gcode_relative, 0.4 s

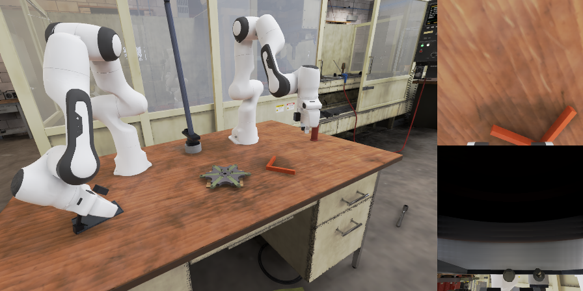R 389 -472 29, -31 63 -71, -90 -44 0, 13. L 480 401 170, 0 0 -100, 87 -49 0, 30. Camera 1143 -393 473, -84 42 -35, 47 88 -6

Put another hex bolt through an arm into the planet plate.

T1 G91 G1 X-0.1 Y0.1 Z-6.9
